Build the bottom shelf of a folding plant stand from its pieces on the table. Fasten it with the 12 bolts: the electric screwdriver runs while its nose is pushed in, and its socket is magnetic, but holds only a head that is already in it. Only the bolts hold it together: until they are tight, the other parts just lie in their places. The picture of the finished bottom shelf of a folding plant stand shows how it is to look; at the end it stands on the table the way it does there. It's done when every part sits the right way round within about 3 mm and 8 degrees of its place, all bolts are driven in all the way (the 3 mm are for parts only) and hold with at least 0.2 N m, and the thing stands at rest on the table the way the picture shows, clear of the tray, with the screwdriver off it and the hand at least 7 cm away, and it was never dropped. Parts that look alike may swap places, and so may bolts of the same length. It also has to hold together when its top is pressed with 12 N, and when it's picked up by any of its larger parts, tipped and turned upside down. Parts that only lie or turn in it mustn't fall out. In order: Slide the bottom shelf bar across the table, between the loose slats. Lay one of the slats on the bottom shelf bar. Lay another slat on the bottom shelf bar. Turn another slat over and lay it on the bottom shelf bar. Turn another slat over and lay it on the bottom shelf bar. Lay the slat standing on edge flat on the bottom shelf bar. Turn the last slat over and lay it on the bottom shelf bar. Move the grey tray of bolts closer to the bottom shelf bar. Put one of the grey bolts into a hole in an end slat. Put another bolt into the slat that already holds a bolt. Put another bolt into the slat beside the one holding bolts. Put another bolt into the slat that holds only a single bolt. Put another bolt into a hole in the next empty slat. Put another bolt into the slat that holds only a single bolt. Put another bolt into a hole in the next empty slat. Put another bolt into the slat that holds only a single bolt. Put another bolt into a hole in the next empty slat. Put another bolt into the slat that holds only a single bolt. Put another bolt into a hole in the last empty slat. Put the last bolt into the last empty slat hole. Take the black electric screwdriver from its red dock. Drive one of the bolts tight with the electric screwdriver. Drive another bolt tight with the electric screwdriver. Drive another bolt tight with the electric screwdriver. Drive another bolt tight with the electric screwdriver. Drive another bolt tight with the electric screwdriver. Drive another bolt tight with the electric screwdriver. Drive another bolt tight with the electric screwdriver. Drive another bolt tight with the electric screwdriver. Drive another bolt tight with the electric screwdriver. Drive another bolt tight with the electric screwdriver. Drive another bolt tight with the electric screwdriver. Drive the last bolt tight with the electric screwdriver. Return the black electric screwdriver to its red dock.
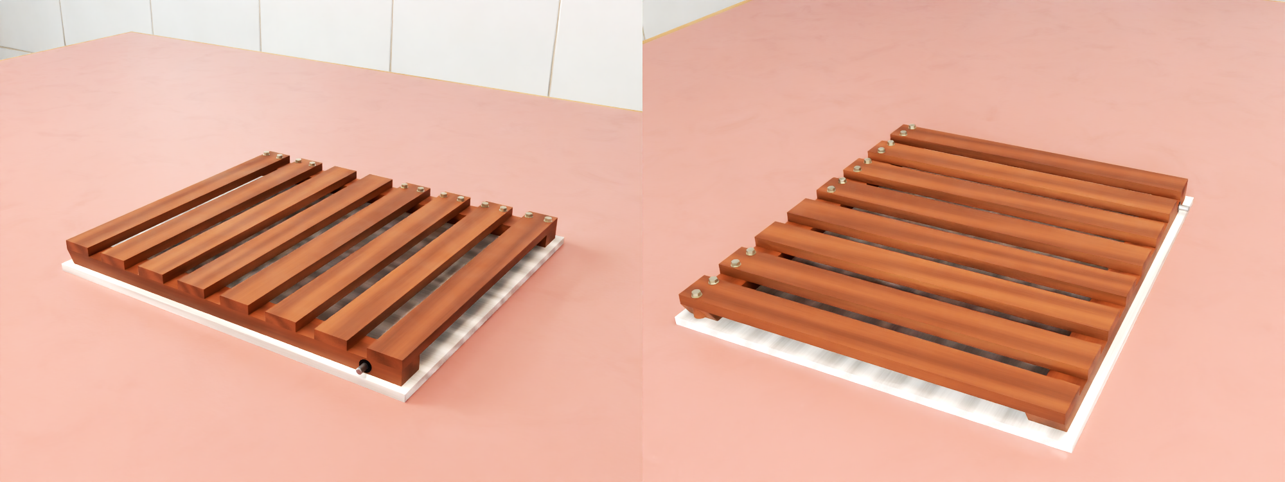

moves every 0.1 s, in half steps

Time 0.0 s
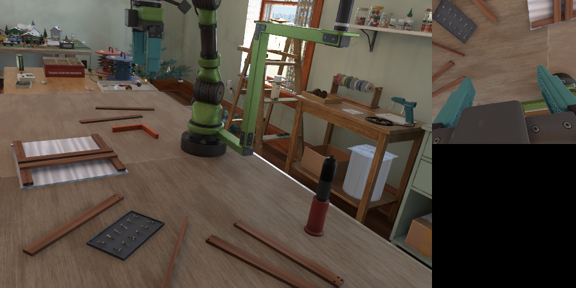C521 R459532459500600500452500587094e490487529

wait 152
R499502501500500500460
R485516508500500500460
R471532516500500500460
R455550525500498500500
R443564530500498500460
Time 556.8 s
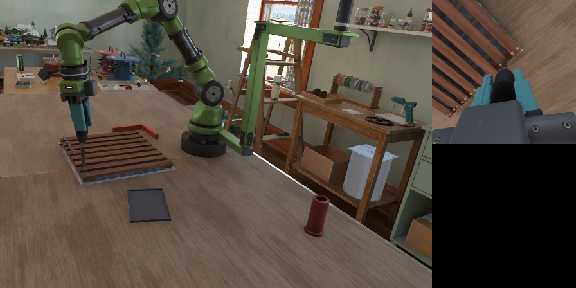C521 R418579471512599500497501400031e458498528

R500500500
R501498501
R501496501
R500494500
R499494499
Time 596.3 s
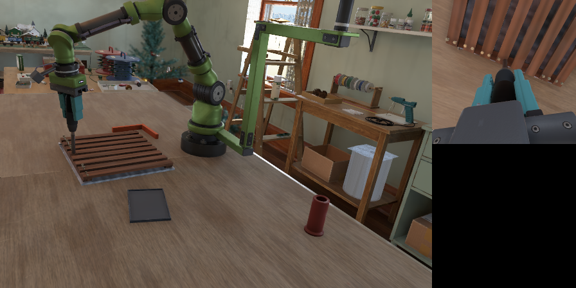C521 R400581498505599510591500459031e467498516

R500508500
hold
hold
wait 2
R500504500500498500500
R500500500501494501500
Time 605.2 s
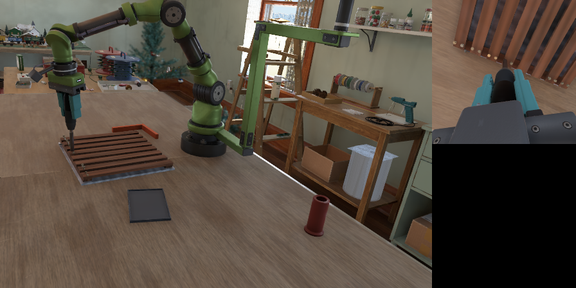C521 R398581501505599511591500458031e466499515

hold
R500508500
hold
hold
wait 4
Re503504489
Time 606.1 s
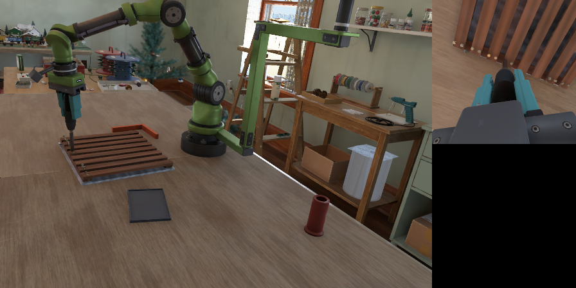C521 R398581501505599511591500458031e466499515

hold
hold
hold
hold
hold
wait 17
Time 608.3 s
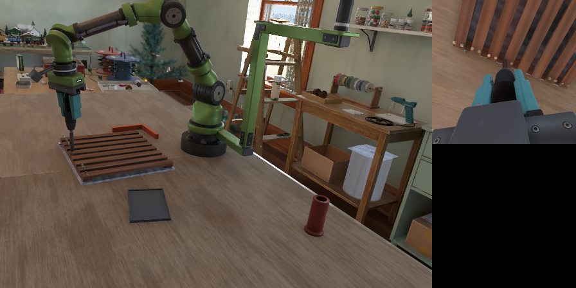C521 R398581501505599511591500458031e467500514

hold
hold
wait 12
R500504500500496500500
R500498500500494500500
R501492499
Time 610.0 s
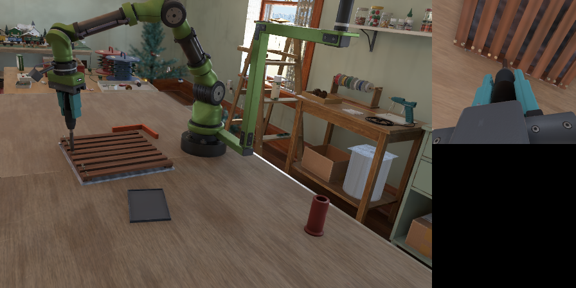C521 R398581501505599511592500460031e467500514

R500488500
R498482504500502500500
R494478511500506500500
R489486518
R486494521
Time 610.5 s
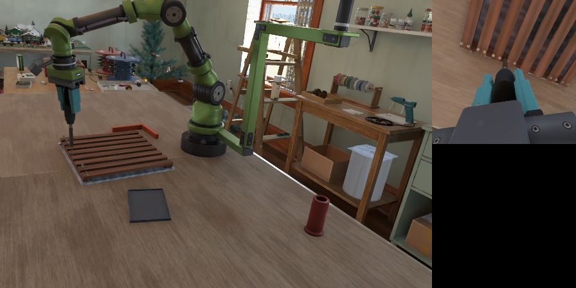C521 R396577504505599511591500458031e467499515

R489500518
R492502512
R495500507
hold
R500498500
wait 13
R500500500
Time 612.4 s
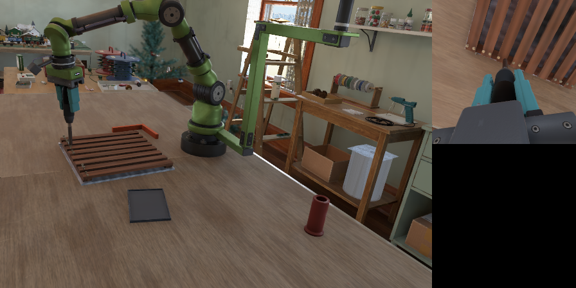C521 R395578506505599511591500458031e465499516

R500502500
R500504500
hold
R500502500
hold
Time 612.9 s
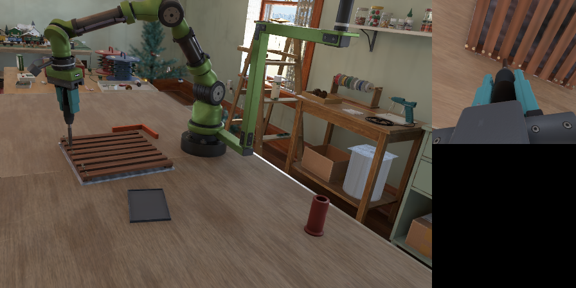C521 R395579506505599511591500458031e465499516

hold
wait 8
R500500500
R500504500
R500506500
R501508501
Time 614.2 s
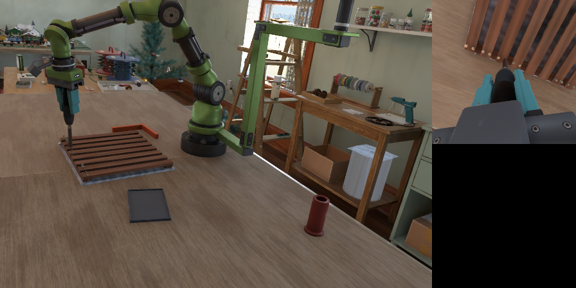C521 R395579506505599511591500458031e465500516

R501510501
hold
R500508500
hold
hold
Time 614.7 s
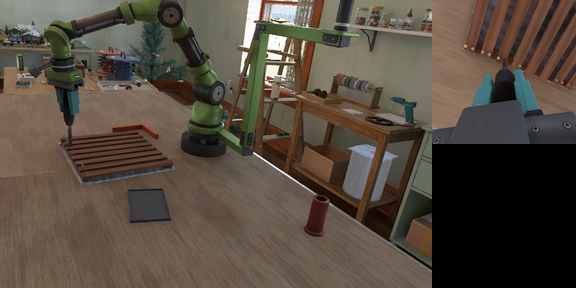C521 R395580506505599510591500458031e465500515

hold
hold
hold
hold
hold
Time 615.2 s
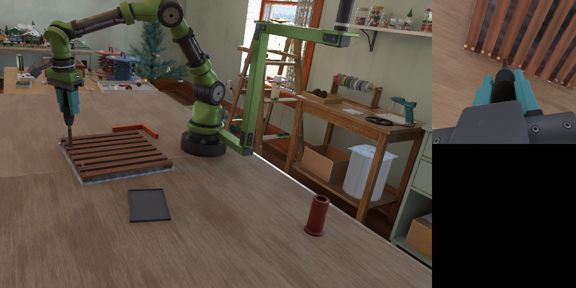C521 R395580506505599511591500458031e465500515

hold
hold
hold
hold
hold
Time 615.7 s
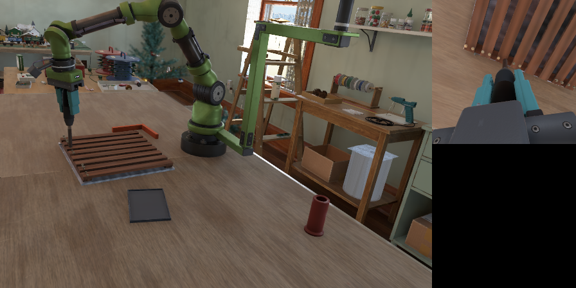C521 R395580506505599511591500458031e465500515

R501508501
hold
R500508500
R500508500
hold
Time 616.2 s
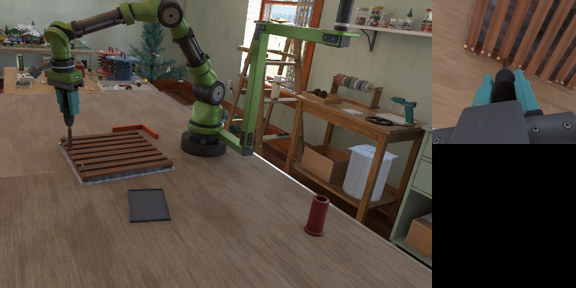C521 R395580506505599511591500458031e465500515

R501508501
hold
hold
R500508500
hold
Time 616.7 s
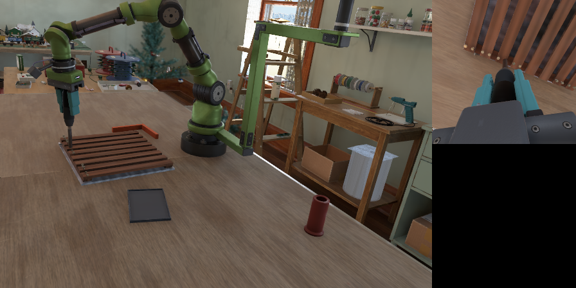C521 R395580506505599510591500458031e465500515

hold
R501508501
hold
hold
hold
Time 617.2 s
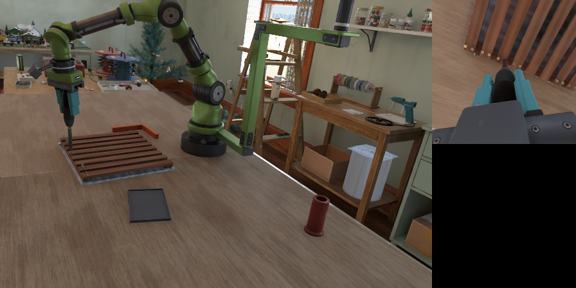C521 R395581506505599510591500458031e465500515

R500508500
hold
hold
R501508501
hold
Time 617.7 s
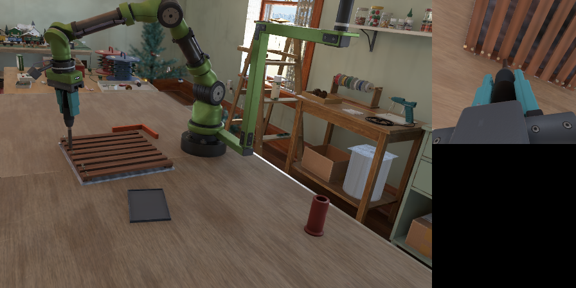C521 R395581506505599511591500458031e465500515

hold
hold
R500508500
hold
hold
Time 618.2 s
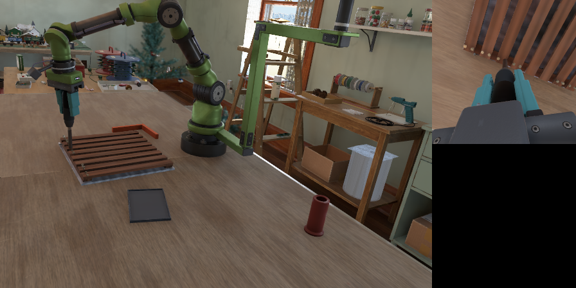C521 R395581506505599511591500458031e465500515

R501508501
hold
hold
hold
R500508500
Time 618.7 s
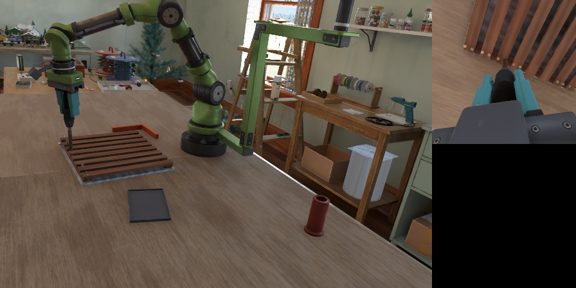C521 R395581506505599510591500459031e465500515

hold
hold
hold
R501508501
hold
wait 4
